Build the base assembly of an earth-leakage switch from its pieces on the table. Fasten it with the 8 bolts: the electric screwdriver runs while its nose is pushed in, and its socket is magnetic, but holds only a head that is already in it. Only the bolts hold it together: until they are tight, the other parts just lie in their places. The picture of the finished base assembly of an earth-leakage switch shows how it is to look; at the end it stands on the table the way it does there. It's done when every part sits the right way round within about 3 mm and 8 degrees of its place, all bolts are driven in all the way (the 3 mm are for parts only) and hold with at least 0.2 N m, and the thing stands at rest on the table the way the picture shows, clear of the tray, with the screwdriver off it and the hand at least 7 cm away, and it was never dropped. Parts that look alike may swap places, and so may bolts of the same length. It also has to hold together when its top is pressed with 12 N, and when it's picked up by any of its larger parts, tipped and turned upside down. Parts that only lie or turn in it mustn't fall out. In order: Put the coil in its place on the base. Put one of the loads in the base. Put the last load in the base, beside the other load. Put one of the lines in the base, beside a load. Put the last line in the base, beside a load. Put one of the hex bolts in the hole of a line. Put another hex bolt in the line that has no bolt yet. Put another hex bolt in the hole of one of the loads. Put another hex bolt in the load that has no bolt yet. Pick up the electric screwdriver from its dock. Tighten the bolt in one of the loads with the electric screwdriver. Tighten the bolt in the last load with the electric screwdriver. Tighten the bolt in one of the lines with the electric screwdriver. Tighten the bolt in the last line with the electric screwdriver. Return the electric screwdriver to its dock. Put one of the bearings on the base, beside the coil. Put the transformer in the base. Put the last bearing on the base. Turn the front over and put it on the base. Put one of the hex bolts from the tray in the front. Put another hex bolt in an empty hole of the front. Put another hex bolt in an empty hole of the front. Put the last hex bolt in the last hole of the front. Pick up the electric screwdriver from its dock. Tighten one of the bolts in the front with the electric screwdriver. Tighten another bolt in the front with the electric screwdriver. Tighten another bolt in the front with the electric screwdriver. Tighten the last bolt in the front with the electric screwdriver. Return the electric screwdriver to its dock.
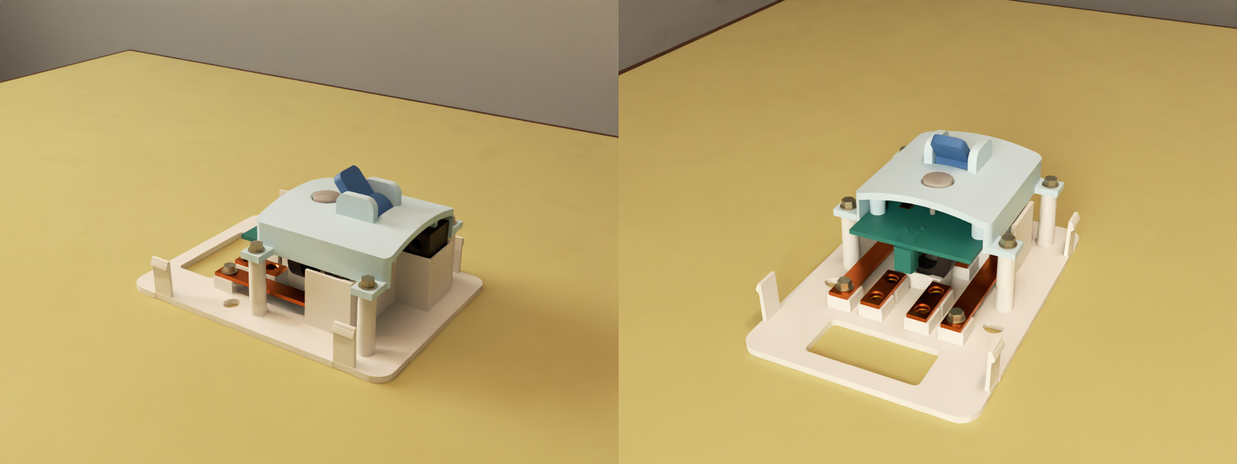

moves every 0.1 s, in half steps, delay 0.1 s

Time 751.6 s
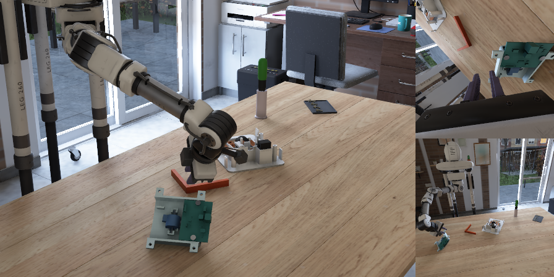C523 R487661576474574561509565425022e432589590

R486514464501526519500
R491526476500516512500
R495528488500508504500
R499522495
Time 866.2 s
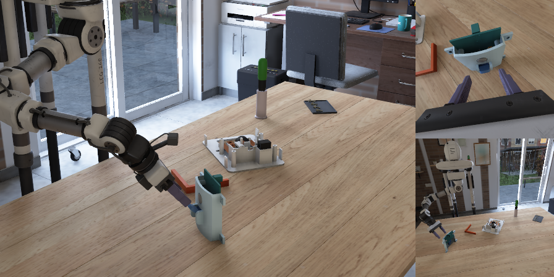C523 R484673571560577523535500406062e368618598

R524530511
R522530510
R521528507e517508494
R519524506
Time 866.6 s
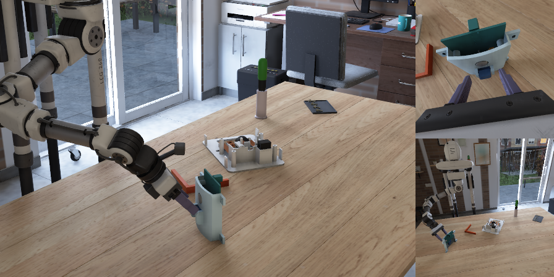C523 R489680573560576523536500407062e373623598

R514516503
R510512503
R507508504
R505506503
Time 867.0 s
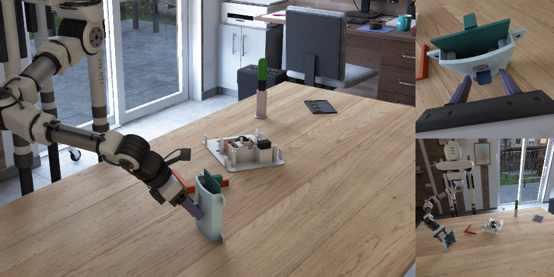C523 R491683574560576523535500406062e375625597

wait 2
R498500499500500500460
R498500499500500500460
R500500500500500500460
hold
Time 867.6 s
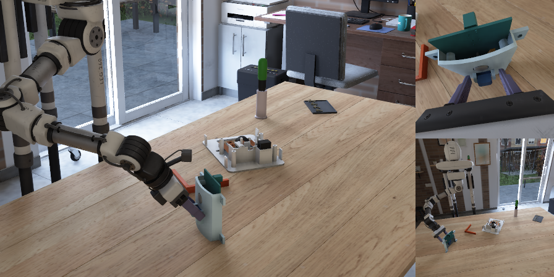C523 R492684574560576523535500406055e375625597

R500500500500500500460
R500500500500500500490
R500500500500500500490
R500500500500500500490
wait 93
R500494500
R500486500
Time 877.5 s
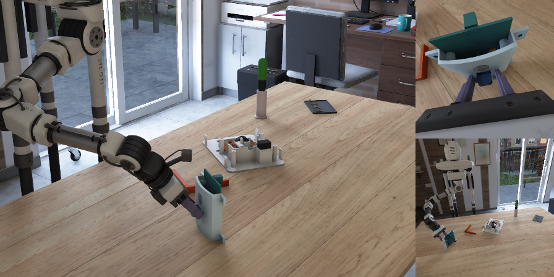C523 R492684574560577523536500407045e375625597

R500468500
R500450500e494472494
R500436500
R500430500
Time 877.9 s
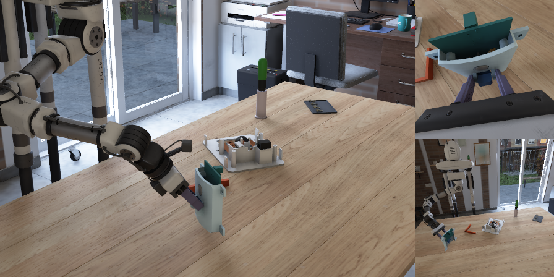C523 R492676574560577523535500406045e374621596

R501430505e492464493
R506430510497498498500
R513438526491494499500
R520450541484492500500
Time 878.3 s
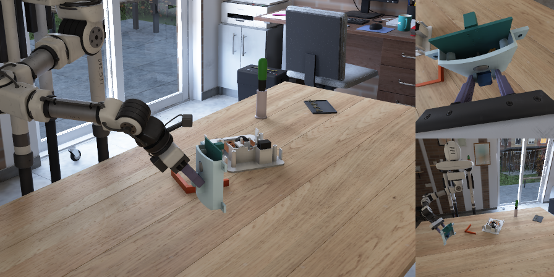C523 R493660577560577521537497407045e373612594

R531466562477490500500e510454490
R538482579472486500500
R542494588469482501500e535452483
R544500592468482503500
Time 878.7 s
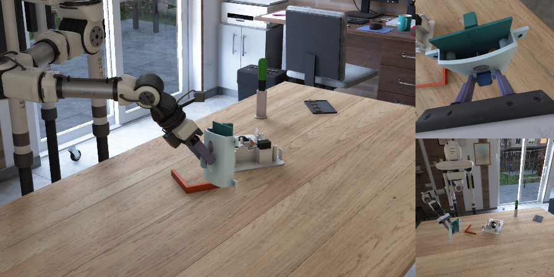C523 R499655590558581512545482412045e375604592

R544500592467482504500
R543500594467482504500
R544500592467482504500
R544500592468482507500e607468486
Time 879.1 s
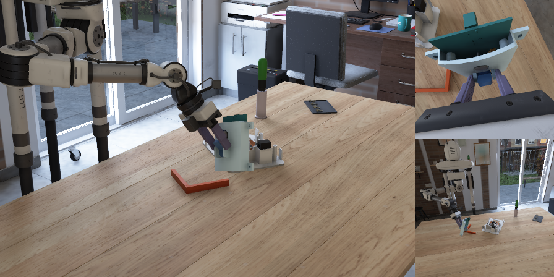C523 R510656613553585497558461428045e394594587

R542500591467482509500
R542498591467482509500
R542498591470482508500e637470514
R545498590471480511500
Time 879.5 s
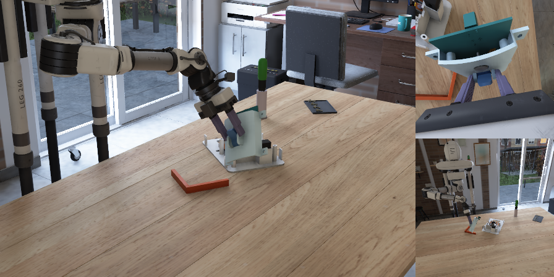C523 R518656630549586485568451445045e414589586

R545496590470480513500
R544496592470482513500
R541496593470482513500e639474571
R542496591470482513500
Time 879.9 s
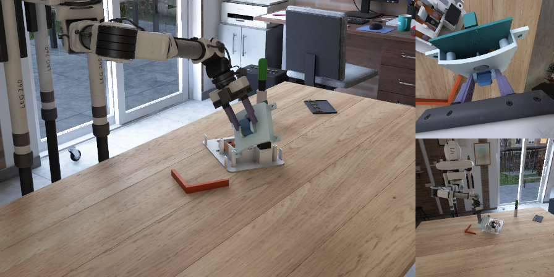C523 R529656652543585470581449470045e453581599

R542496591471482514500
R541498593472482516500e611488600
R541498593472482516500
R543496594472482516500
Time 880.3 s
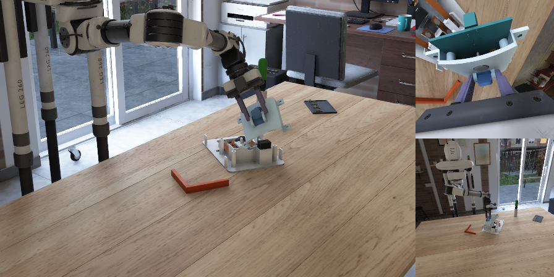C523 R538655672538582457589455493045e477579620

R544496592472482516500e579500619
R544494592471484518500
R541494593473484519500
R541496593475484520500
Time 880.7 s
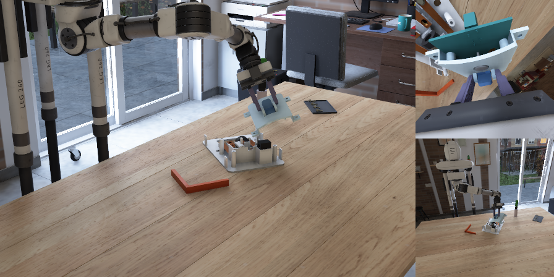C523 R548655692533576444594469512045e492581647

R542496591475484520500e536516631
R541494593475484520500
R538494586476486518500
R535498575478488518500
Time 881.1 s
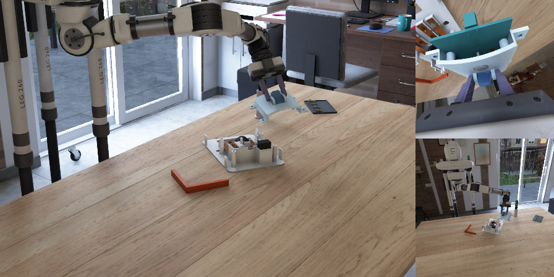C523 R556654711528569434596488527045e498586675

R529502558483490513500
R522506542488492509500
R514512524492494507500e493518552
R509516512
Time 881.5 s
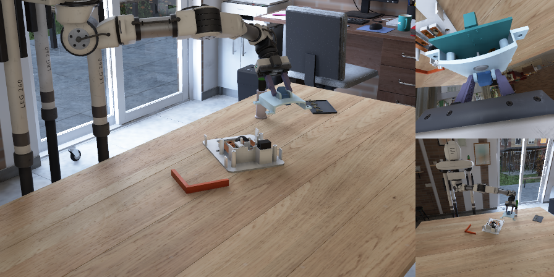C523 R561655721526565428595499533045e497591690

R505512503
hold
hold
hold
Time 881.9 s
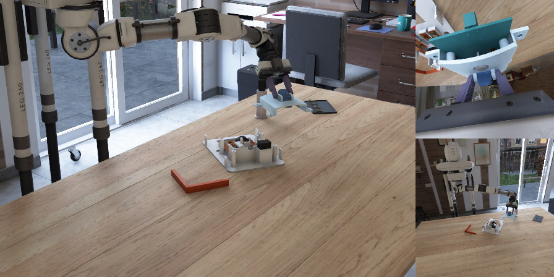C523 R562658722526565428594499533045e496593694

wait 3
R499498502499500502500
hold
R500504500
hold
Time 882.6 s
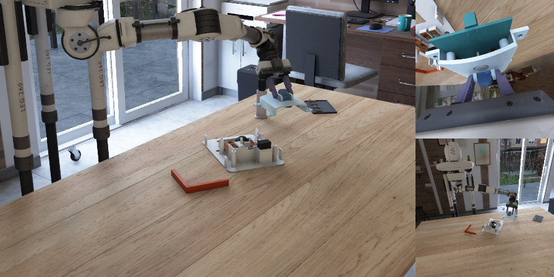C523 R562658722525565428594500533045e496593694

hold
hold
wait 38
R495498497
R490500490
